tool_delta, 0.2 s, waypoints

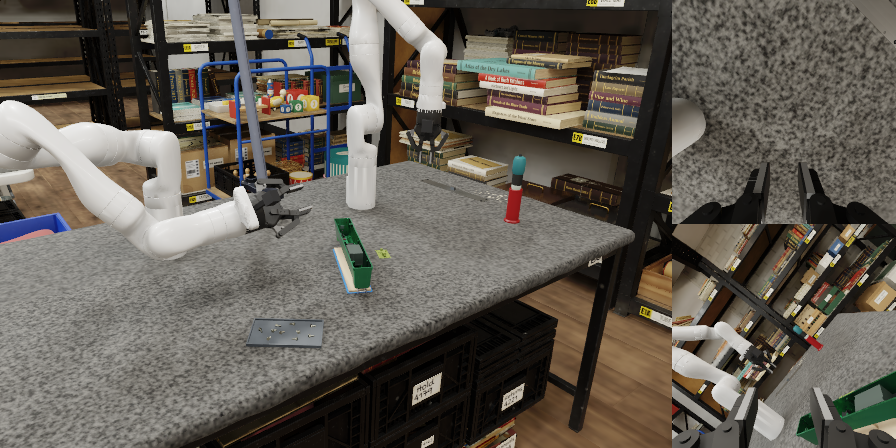R -81 407 1164, 81 -8 58, 41 79 -46, 45. L 285 444 1699, -2 100 -2, 97 1 -23, 24. Camera 628, 0 37 93, 100 -1 0

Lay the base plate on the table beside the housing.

R500500500500500500500 L551512500500502483499
